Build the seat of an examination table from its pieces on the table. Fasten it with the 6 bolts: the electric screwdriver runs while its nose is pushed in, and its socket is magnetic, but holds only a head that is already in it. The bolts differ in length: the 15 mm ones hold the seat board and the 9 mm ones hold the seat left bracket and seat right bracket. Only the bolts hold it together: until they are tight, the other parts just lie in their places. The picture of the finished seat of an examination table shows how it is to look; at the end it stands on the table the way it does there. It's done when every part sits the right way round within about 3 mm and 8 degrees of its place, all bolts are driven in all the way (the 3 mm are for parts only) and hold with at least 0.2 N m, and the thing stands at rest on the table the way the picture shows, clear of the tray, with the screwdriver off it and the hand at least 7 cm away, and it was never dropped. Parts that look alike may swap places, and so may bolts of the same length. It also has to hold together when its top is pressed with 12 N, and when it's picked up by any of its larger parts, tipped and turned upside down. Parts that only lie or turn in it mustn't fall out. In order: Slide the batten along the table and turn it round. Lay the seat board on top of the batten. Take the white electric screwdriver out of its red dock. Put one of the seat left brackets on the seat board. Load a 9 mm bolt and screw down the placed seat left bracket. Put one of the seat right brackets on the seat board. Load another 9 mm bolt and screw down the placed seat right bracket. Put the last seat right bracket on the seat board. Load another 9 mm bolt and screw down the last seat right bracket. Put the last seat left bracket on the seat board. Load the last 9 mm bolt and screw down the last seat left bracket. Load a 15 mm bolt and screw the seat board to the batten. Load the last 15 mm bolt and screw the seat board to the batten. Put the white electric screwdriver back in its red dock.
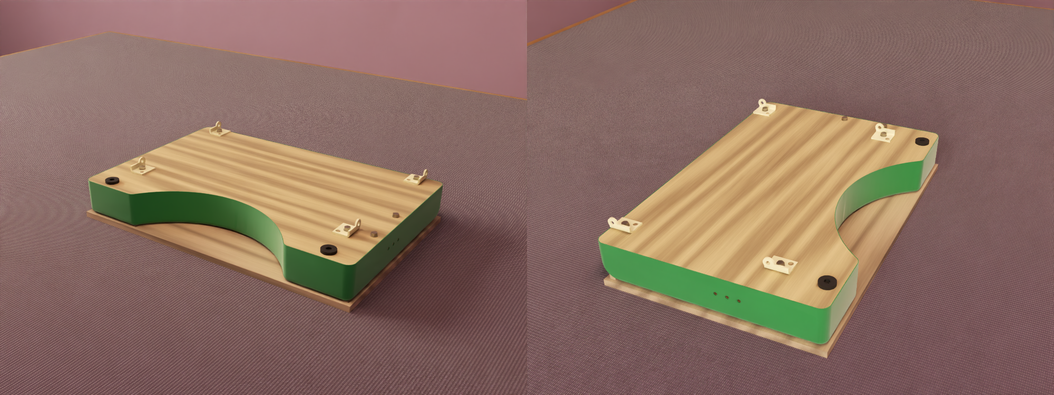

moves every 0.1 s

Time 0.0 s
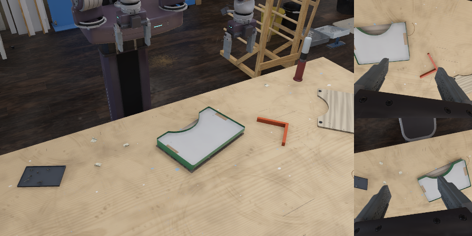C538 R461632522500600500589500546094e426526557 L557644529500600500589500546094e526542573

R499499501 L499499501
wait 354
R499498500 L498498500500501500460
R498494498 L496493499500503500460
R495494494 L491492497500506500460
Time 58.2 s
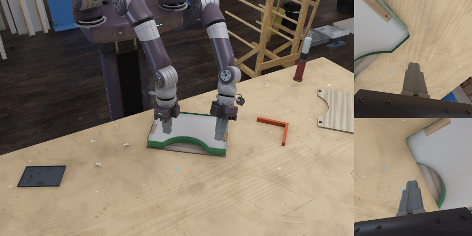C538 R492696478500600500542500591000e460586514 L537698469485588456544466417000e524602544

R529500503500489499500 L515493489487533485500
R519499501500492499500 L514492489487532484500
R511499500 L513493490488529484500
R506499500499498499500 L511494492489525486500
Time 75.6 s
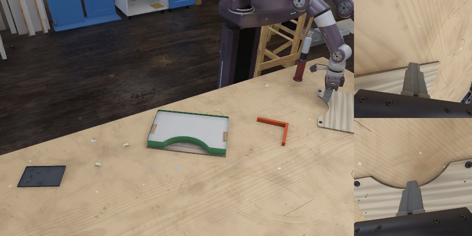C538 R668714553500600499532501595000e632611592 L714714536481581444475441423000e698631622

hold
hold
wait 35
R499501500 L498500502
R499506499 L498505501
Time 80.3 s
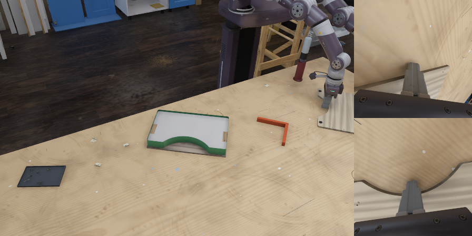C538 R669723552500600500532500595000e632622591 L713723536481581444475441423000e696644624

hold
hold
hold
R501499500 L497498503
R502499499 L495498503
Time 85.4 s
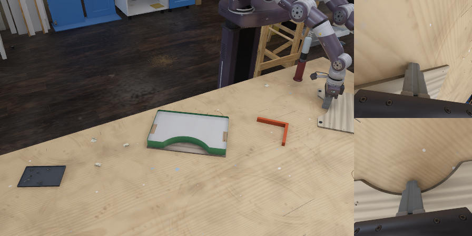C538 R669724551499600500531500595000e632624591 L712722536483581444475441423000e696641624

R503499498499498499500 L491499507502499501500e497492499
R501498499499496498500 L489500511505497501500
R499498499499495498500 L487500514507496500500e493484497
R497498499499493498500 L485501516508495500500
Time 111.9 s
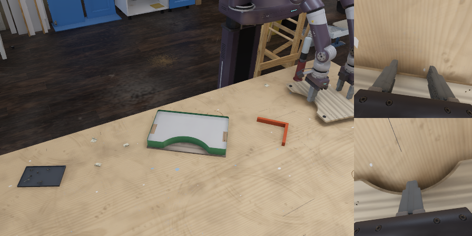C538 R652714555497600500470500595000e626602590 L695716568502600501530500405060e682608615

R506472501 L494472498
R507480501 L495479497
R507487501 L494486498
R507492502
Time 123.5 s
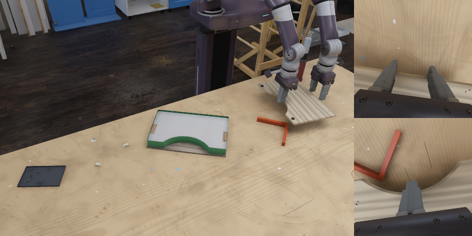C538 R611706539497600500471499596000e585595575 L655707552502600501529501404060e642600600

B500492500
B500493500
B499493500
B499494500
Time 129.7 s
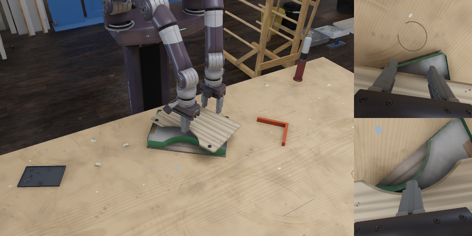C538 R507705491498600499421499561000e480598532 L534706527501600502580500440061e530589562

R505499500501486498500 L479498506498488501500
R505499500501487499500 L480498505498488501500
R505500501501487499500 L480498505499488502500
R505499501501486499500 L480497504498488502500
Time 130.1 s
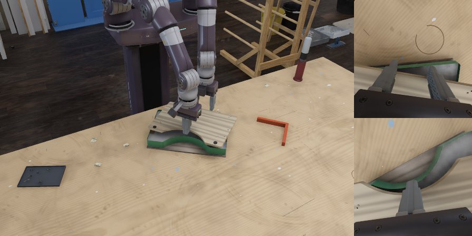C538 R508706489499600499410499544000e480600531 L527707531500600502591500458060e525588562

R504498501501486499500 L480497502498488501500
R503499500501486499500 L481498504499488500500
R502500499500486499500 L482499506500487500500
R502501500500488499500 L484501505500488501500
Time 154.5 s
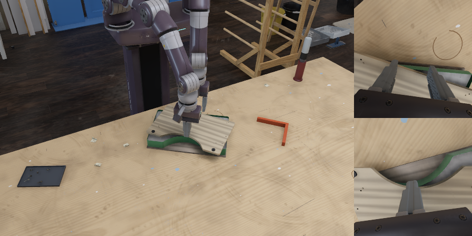C538 R508708488500600499404500528000e480603530 L520709532499600500596501472060e520589562

R494501499500511500500 L514498499500511500500
R495502500500510500500 L513499499500510500500
R496501500500508500500 L511501499500508500500
R497503501500505500500 L506503500500505500500
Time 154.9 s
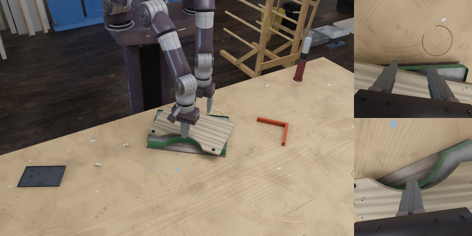C538 R506709487500600499409500541000e479603530 L525710531499600500591501459060e524589562

R498506502 L503505501
R498507502500501500500 L502506501
R499506502 L501506500
R500503502 L500503499
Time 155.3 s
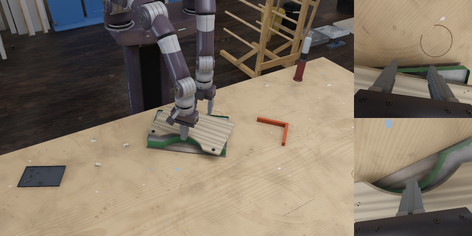C538 R506713488500600500409500542000e479606529 L526712531499600501591501459060e525592561

hold
R500499501
hold
R501499502 L499500500
R502499504 L498500498
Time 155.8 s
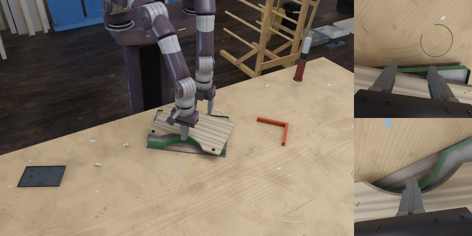C538 R506713488500600500409500542000e479606529 L525713530499600500591501459060e525592561

R501499506 L498499497
R501499506 L498498497
L498498496
L498498495498500500500
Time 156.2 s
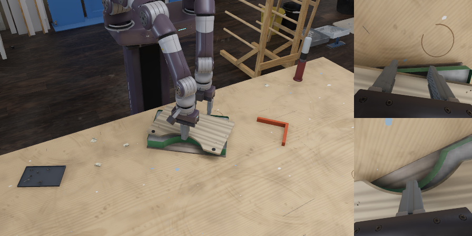C538 R506713489500600499409500542000e479605530 L525713530499600502591501459060e524593561

hold
hold
hold
hold
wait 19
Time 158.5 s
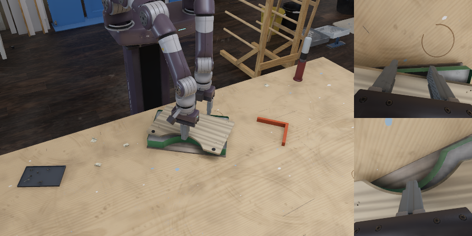C538 R506713489500600498409500542000e479605530 L525713530500600502591501459060e524593561

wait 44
R501499506 L499497494
R502498508 L498496492
hold
R502498508 L498495491
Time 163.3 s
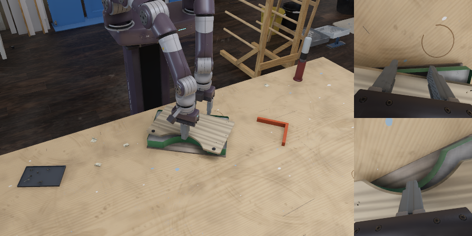C538 R506712489500600498409501542000e480605530 L525713531500600503591501459060e524593561

R501498508 L498494491
R501497508 L498493491
R501497508 L498493491
R502496507 L498493491
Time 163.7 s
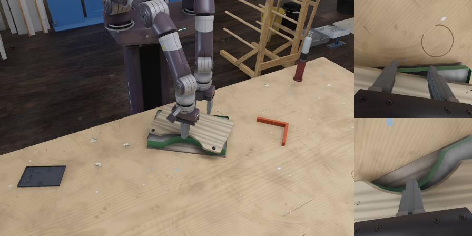C538 R506711489500600497409501542000e480603530 L525712531500600503591501459060e524592561

R502496507
R502497508 L498494491
R502497508 L497493491
R502497508502499499500 L497493492497499501500
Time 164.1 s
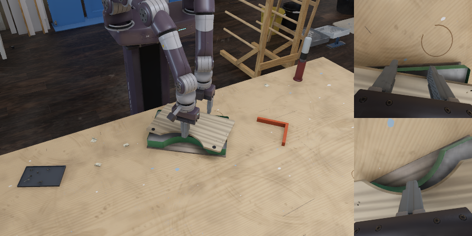C538 R507710489499600497409501542000e480602531 L525711530500600503591501459060e524592561

R503497508502497499500 L495493492496498500500
R503498508503496500500 L493494493496496500500
R503498508503494500500 L491494494496495501500
R503499508503492499500 L490495495497493501500
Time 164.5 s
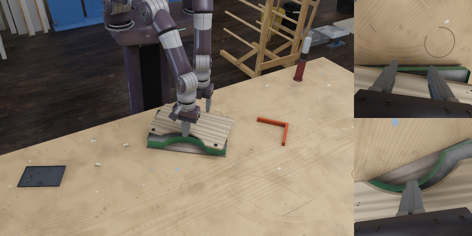C538 R507709489499600497407501537000e480602531 L523710531500600503594501465060e522590561

R503500508502491499500 L489496495497492501500
R502500508502491500500 L488496495496492501500
R502500508503492500500 L489495494496492501500
R502500508503493500500 L490496494497493500500
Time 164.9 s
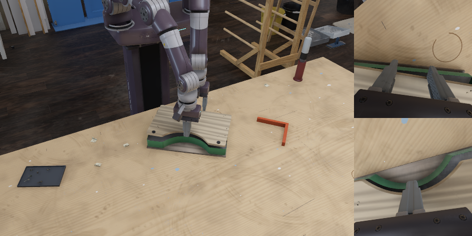C538 R508708488500600497403501525000e480602531 L519710533500600503597501476060e520590562

R501501508503494500500 L492496493497495500500
L493496492496496501500
R500500508503498500500
hold
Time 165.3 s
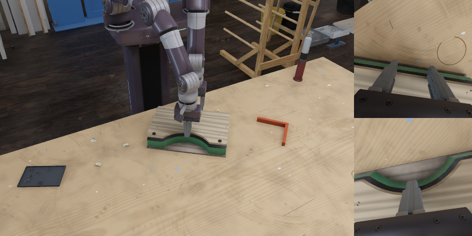C538 R509709488500600497402501519000e480602531 L517710533500600503598501482060e518590562

hold
hold
hold
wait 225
R500503508 L499498490497500500500
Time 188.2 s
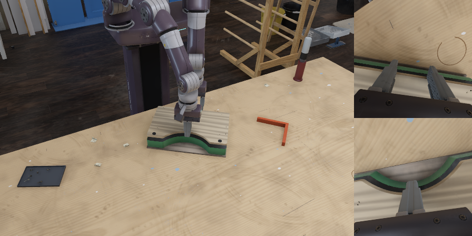C538 R509709488500600497402501519000e480602531 L517710533500600503598501482060e518590562

R500507507503500499500 L499501489498500499500
R500509506 L499503489
R500508507 L499502490
R501506508 L499500491496500500500
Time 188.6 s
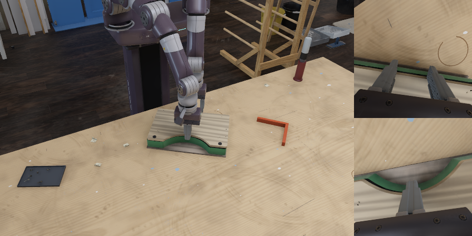C538 R509712488501600498402502519000e480605530 L517713533501600504598500483060e518592561

R500504509503500500500 L499500491
R499503509 L499499492
R499502510 L498497492
R498501510 L497498493
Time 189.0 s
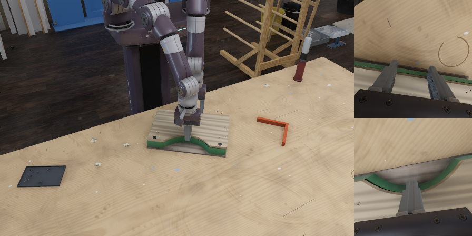C538 R509713488502600498402502519000e480606530 L517713533501600504598500483060e518593561

R498501511 L497498493
R498501511 L497498493
R498501511 L497497493497500500500
R498502511504500500500 L497497493
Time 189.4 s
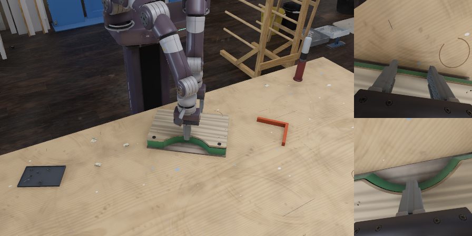C538 R509713488502600498402502519000e480606530 L516713533501600504598500483060e517593561

R498502511 L496497493498500501500
R497503511505499501500
L497497493
R497502511504500501500
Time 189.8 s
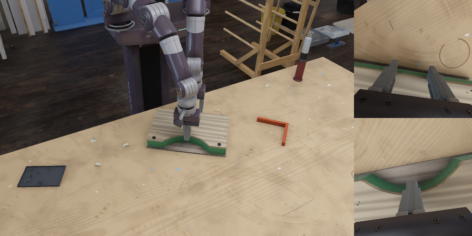C538 R509713489501600499402502518000e480606530 L516713534501600505599500483060e517593561

hold
R497501510
L498498493498500501500
hold
hold
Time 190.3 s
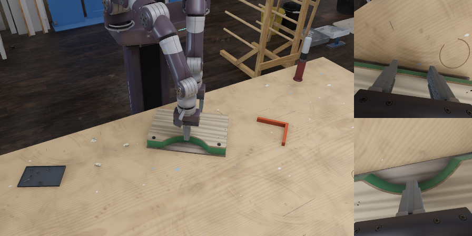C538 R508713489502600500402502519000e480606530 L516713534501600506598500483060e517593561

hold
hold
hold
hold
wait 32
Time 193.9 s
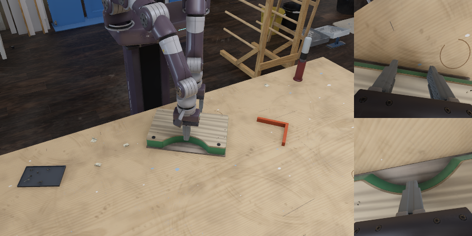C538 R508713489501600500402501519000e480607530 L516713534500600506598501483060e517593561

hold
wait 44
L499497491
R499501509503500501500 L498497491
R500501509503499502500 L498497491496499502500
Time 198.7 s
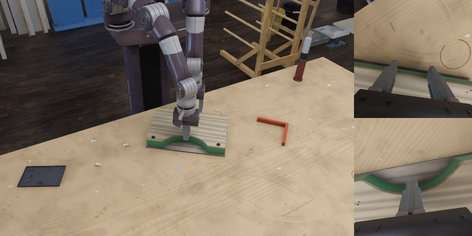C538 R508714489501600500402501519000e480607530 L516713534500600506598501482060e517593561

hold
R500500509503500501500 L499497491
R499500509503501501500 L499497491497500501500
hold
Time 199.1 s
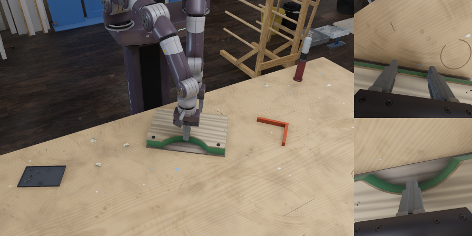C538 R508714489499600500402499519000e480607530 L516713534499600506598502482060e517593561

hold
hold
R499501509
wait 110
R499501508 L500497493
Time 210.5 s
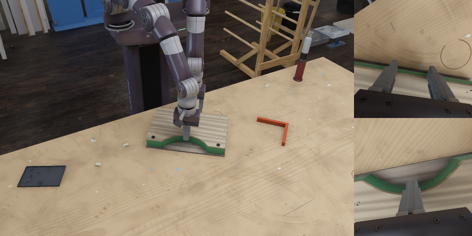C538 R508714489499600500402499519000e480607530 L516713534499600506598502482060e518593561

R499500505 L500497495
R498500503 L500496498
R498499500 L501496501
R498496498 L501494503
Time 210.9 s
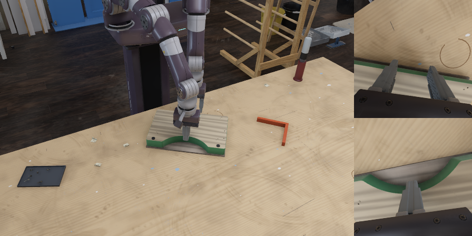C538 R507714489499600503402498519000e480608529 L516712534499600504598502482060e518592561

R499489497 L500489504
R500483498 L500483503
R501480500 L500482502
R501483502 L500485502
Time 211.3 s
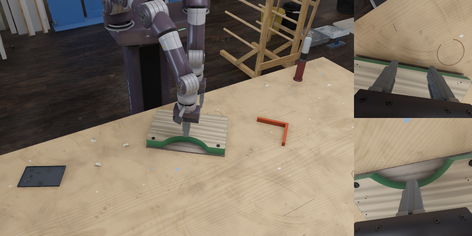C538 R508707488499600503402499519000e479604529 L516706535498600503598502482060e518586563

R500489502 L500489501
R499494501 L500494501
L500497501
hold
hold
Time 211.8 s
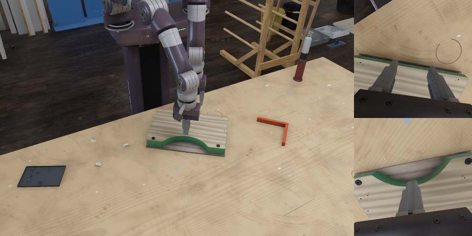C538 R507705488499600503402498519000e479601530 L516704535498600503598502482060e518584564

hold
hold
hold
hold
hold
hold
hold
R500499501
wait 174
R499496501 L501496501
R497488502 L505486501500499500500
R492483505 L513478502500498500500
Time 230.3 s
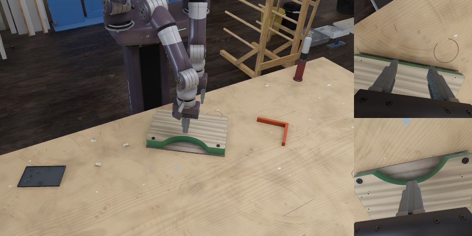C538 R507702488499600503402498519000e479599530 L518700535498600503599502483060e519582565

R479489510499500499500 L528476506500495500500
R467497516499501499500 L542478508500492500500
R461501519499501500500 L548481508500491499500
R461502518499501500500 L548482507500492499500
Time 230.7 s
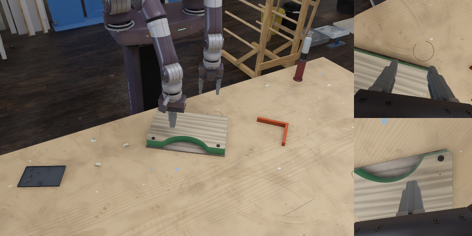C538 R493701495500600501402500520000e473589531 L535691538498600503600502494060e530574569

R465502516499501500500 L548483508500491499500
R472501513 L547483510500491499500
R481500509 L546481512500491499500
R488499506 L546479515500491499500
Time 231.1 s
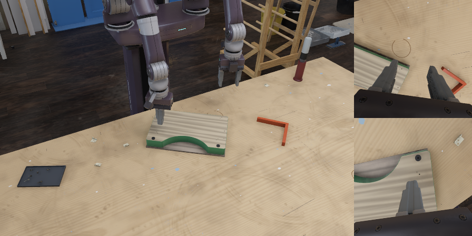C538 R482702500501600500402500521000e466585532 L555683541498600502600502508060e542568575

R493500504 L546480518500491499500
R496499503499500500500 L544480521500491499500
R498499502 L542480524500491499500
L541479526500491498500
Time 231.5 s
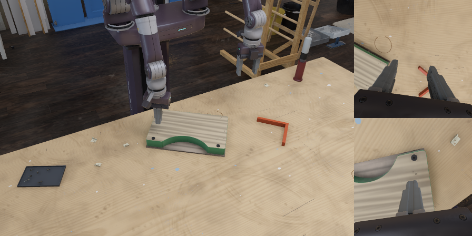C538 R481702500501600499402501521000e465584532 L574675550498600500598502521060e552563584

L540480527500491499500
L539481529500491499500
L537481531501491499500
L534482532501491499500
